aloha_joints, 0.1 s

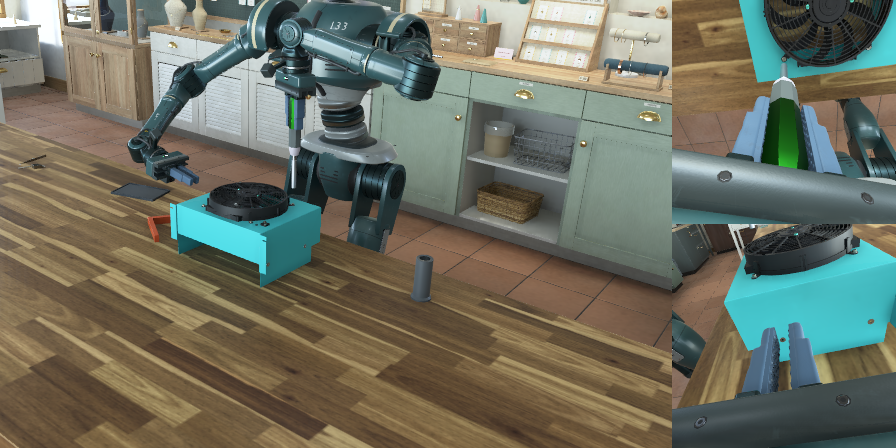R joints 26 54 -55 77 -31 68 -115, 400 -196 137, 0 98 -19, 100 0 0, 11. L joints 87 38 -76 121 -85 102 63, 360 118 344, -1 0 -100, -35 -94 0, 27. Torso joints 480. Base. Camera 1639 1158 770, -75 -53 -38, -59 80 5
[1.522, 0.665, -1.319, 2.111, -1.487, 1.783, 1.093, 0.25, 0.449, 0.936, -0.962, 1.339, -0.540, 1.191, -2.015, 0.10, 0.480, 0.000, 0.000, 0.000]

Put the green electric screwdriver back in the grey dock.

[1.533, 0.670, -1.328, 2.112, -1.481, 1.772, 1.092, 0.00, 0.449, 0.937, -0.962, 1.340, -0.539, 1.191, -2.016, 0.10, 0.482, 0.000, 0.000, 0.000]
